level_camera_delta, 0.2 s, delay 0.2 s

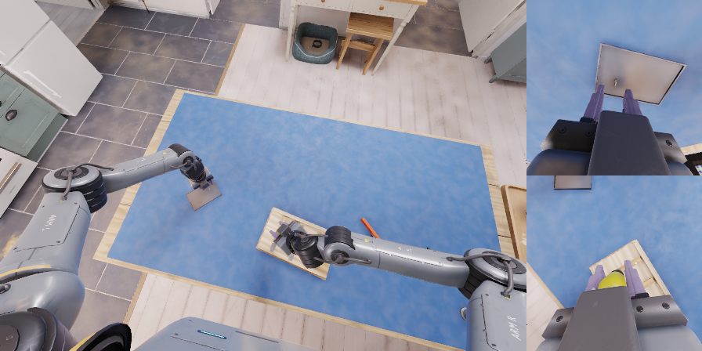R 55 755 80, -35 86 36, 70 -1 71, 37. L -271 893 302, -2 100 3, -82 0 -58, 36. Base. Camera 931, 0 93 36, 100 0 0

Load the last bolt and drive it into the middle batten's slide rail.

R501503500500500499463 L500500500
